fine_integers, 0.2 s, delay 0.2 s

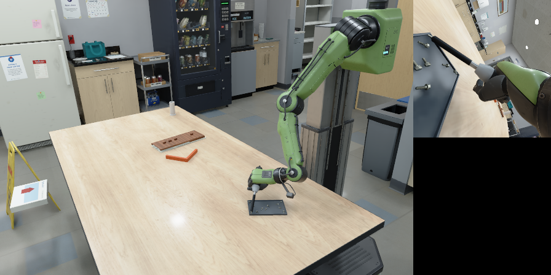R -58 -528 36, -65 2 -76, -48 -78 39, 0, tips 35 63 103, 20 37 69, 5 36 69, -9 32 63. Base. Camera 857 -1270 778, -80 46 -40, 51 86 -4
-5761,-52847,3573,26114,-9197,-9762,0,3510,6307,10274,1994,3657,6948,521,3556,6886,-894,3226,6301,0,0,0

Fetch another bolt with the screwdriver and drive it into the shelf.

-5826,-52744,3550,26141,-9218,-9696,0,3424,6502,10161,2159,4357,5745,463,4555,5685,-950,4321,5404,11,0,0
